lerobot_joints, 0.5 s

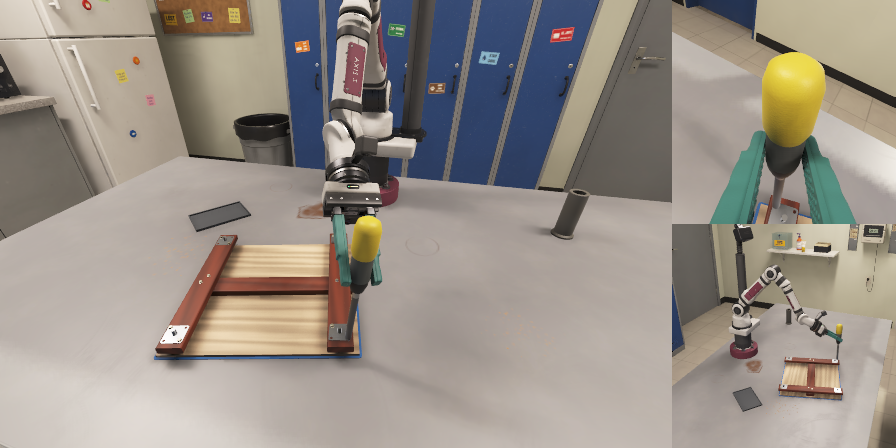R joints -3 36 114 139 39 -1, 560 94 162, 80 32 -50, 43 -89 12, 29. Camera 867 158 434, -81 -26 -52, -29 96 -2
{"j1.pos": -2.5, "j2.pos": 36.4, "j3.pos": 114.3, "j4.pos": 139.0, "j5.pos": 38.9, "j6.pos": -1.4, "grip.pos": 36}

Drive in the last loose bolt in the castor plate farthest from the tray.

{"j1.pos": -2.8, "j2.pos": 36.6, "j3.pos": 114.4, "j4.pos": 139.6, "j5.pos": 39.0, "j6.pos": -1.8, "grip.pos": 0}
